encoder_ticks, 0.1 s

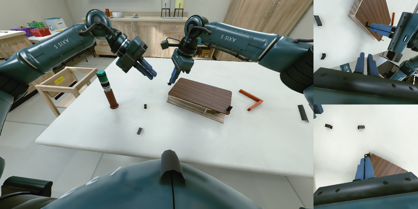R joints 100 18 -89 70 -73 84 -53, 543 -21 167, 1 27 -96, 96 26 8, 1. L joints 89 44 -71 98 -62 71 54, 468 64 231, 0 -71 -70, -1 -70 71, 9. Torso joints 261. Base. Head 6 45. Camera 110 8 432, 70 7 -71, 10 -99 0
3187,2249,1031,2848,1216,3003,1450,1,3065,2548,1243,3165,1343,2861,2663,9,261,0,0,2048,2116,2559

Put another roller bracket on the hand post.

3205,2197,989,2775,1210,3032,1580,3,3065,2548,1243,3164,1343,2862,2664,10,261,0,0,2048,2118,2561
